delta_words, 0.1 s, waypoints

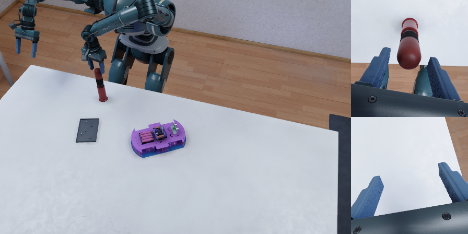R -748 1146 1463, -19 85 -50, -93 0 36, 80. L -382 1174 1374, 1 100 0, -88 1 48, 54. Base. Camera 1378, 0 74 67, 100 0 0

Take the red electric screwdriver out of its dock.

R near 1 L down 27 near 1 cw 1 tipleft 1 B500500500
